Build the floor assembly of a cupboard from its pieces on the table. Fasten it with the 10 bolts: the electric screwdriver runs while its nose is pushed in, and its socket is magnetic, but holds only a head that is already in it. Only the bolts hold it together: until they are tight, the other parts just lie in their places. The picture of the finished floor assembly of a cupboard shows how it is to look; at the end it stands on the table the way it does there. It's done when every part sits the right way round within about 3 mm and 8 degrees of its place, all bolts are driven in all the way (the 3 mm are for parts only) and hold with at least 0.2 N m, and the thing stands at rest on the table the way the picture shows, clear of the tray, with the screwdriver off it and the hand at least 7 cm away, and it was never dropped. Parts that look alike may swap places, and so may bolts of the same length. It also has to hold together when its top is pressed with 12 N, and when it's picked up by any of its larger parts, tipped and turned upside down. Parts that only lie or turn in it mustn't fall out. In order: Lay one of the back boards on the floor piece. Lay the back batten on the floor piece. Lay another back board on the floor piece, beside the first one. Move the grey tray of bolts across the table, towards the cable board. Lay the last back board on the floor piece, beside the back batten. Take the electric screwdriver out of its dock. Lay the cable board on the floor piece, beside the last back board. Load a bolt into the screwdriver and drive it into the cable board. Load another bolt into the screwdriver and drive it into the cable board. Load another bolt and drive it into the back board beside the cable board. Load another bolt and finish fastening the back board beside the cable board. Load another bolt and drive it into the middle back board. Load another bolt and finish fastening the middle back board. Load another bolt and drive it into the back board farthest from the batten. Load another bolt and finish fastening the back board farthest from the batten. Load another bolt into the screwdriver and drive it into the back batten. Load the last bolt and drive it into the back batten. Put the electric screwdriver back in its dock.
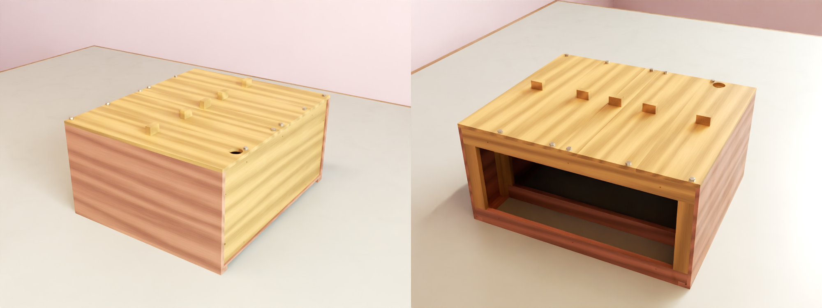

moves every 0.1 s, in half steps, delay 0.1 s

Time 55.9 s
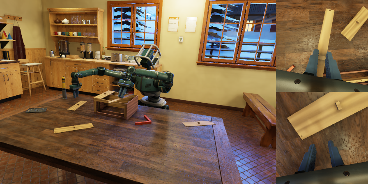C515 R354635672501600500458501409028e404577725 L469594564467583455418498556017e561562597

R500498500498500499500 L448494593
L448498595
R500500500500500500500 L446502595
L443502596
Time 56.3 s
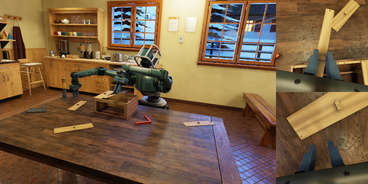C515 R354634672501600500458500409028e404577725 L458594585467583455417498556017e550558602

R500500500 L443502596
L444502594500502500500e438484543
L450500588
L458498573
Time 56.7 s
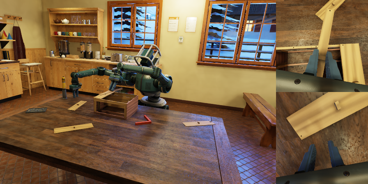C515 R354634672501600500458500409028e404577725 L446594604467583455418498557017e537555611

L471498552
L483498529
L494500513
hold
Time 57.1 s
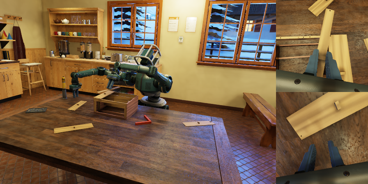C515 R354634672501600500459500409028e404577725 L442594612467583456418498557017e532555615

hold
L501500498
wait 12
B499500501
B494496510
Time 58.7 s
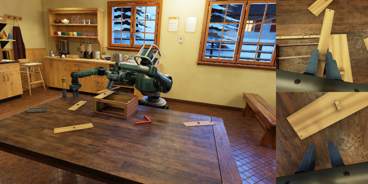C515 R354634672501600500459500409028e404577725 L442594612467583456418498557017e532555615

R500500500 B485488527
B475480545
B468474557
B466472562
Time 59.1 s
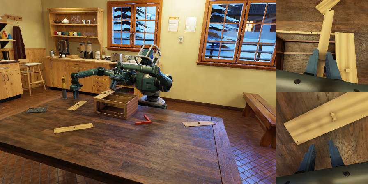C515 R358634663501600500469500405028e402577721 L453594614472583452412498547017e542555627

B468474558
B475479547
B484487530
hold
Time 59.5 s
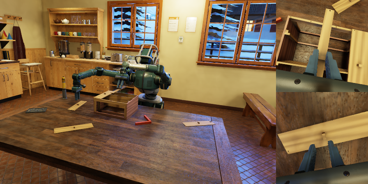C515 R365634653501600500483500401028e399577717 L465594618479583448406498534017e552555643

hold
hold
hold
hold
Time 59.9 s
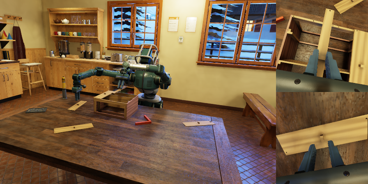C515 R365634653501600500483500401028e400577716 L465594617479583449406498534017e552555643

hold
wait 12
R500506500
R501520498
R501534498
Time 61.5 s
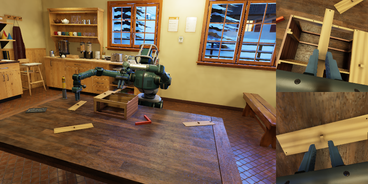C515 R365636653501600500483500401028e399577716 L465594617479583449406498534017e552555643

R501546498
R500548500
R500540500
R502526501
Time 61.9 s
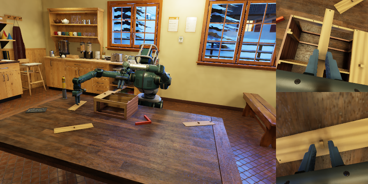C515 R365645652501600500483500401028e399581716 L465594617480583449406498534017e552555643

R502512501
hold
hold
R500500500500500500472
hold
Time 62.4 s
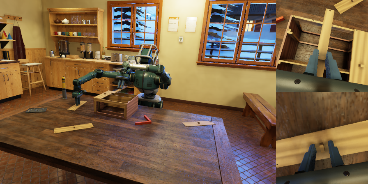C515 R365647653501600500483500401027e399582716 L465594617480583449406498534017e552555643

hold
hold
hold
hold
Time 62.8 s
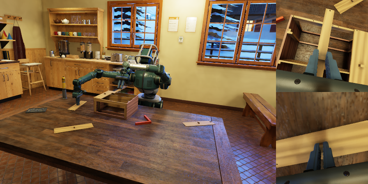C515 R365647653501600500483500401007e399582716 L465594617480583449406498534017e552555643

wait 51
R500488500 L511502497
R499470502 L527504493
R504444499500502500500 L550508485
R516422494 L571512479
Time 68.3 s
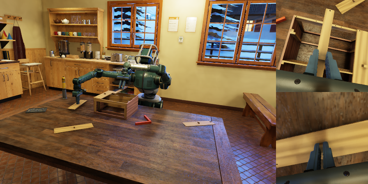C515 R365641653501600500483500401007e399579717 L471595616479583448406498534017e557555641

R534410489500502500500 L587516473
R550406485500504500500 L595518473
R561408484500506500500e512454501 L599518474
R566412481 L599516472
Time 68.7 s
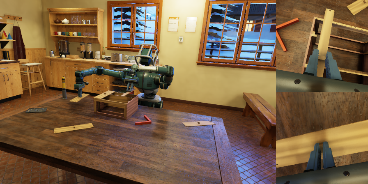C515 R375622650501600500480500402007e400571718 L490598610479583448406498534017e577557636

R568414482502504499500 L596516471e593512495
R568416480501506498500 L587516473
R571422479500506500500 L571514479
R574428480500506500500 L549510487
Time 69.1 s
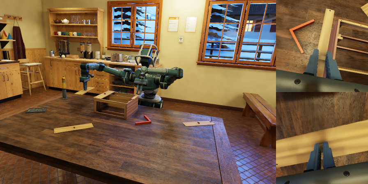C515 R390604646501600500476500403007e404562716 L509602605479583449406498534017e595560635

R581434478500506500500 L525504493
R586444475500506500500 L509502496
R591456472500506500500 L502500499
R596468469
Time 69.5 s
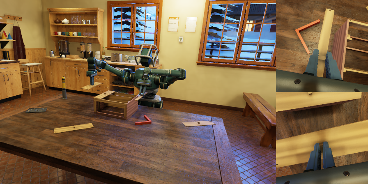C515 R408592640501600500472500404007e409556711 L512602604480583449406498534017e599561636

R600478470501504498500
R603488469501506498500e534476468
R604496470500506500500
R604498472500506500500
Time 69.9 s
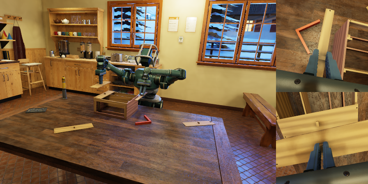C515 R430588634501600500468501405007e417551704 L512602604480583449406498534017e599561636

R599500472
R591500474498504499500
R568506480498504499500
R536516490
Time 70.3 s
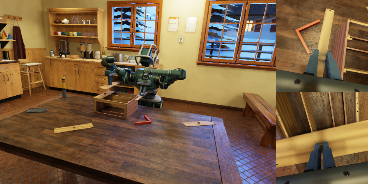C515 R449589628501600500465500406007e424549697 L512602604480583449406498534017e599561636

R513516498
hold
R500500500
hold
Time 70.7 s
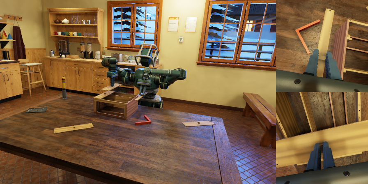C515 R451591628501600500465500406007e424549696 L512602604480583449406498534017e599561636

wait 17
R500502500
R502514501e501498502
R502530501
R502546499
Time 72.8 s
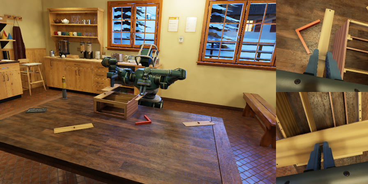C515 R451594628501600500465500406007e424550696 L512602604480583449406498534017e599561636

R502558499
R502560499
R502554501
R501542502
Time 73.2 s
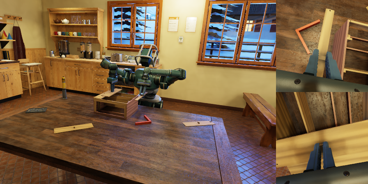C515 R452606628501600500465500406007e421554695 L512602604479583449406498534017e599561636

R499530502
R500520500
R500516500
R498510501
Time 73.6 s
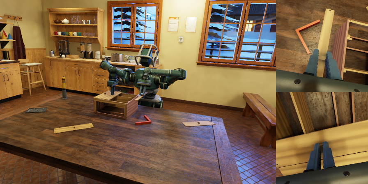C515 R452611628501600500465500406007e420556695 L512602604479583449406498534017e599561636

R495508505
R497508503
R500508500
hold
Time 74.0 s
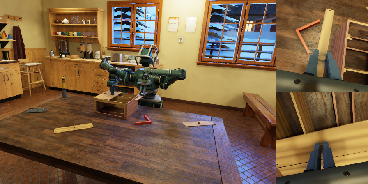C515 R451611628501600499465500406007e420556695 L512602604479583449406498534017e599561636

R499508498
R497508497
R494506498
hold
R498506501
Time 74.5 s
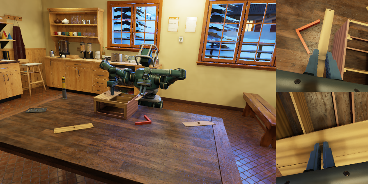C515 R451611628501600500465500406007e420556695 L512602604479583449406498534017e599561636

hold
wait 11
R500504500502500501515
hold
R500502500
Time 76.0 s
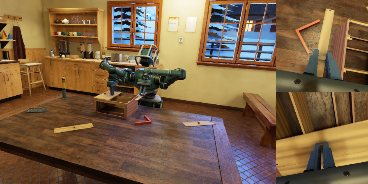C515 R451612628501600500465501406015e420557695 L512602604480583449406498534017e599561636

hold
hold
R500490500
R500478500
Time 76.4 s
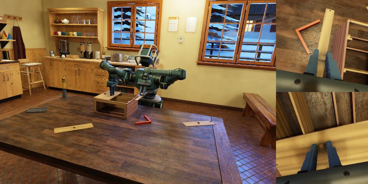C515 R451611628501600500465501406022e420556695 L512602604480583449406498534017e599561636

R506460500
R516448496e519474499
R523442492
R526444491
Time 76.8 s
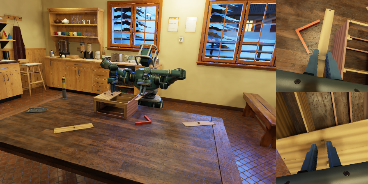C515 R453601627501600500465500406022e423552695 L512602604480583449406498534017e599561636

R521458492
R514472494
R507486498
hold
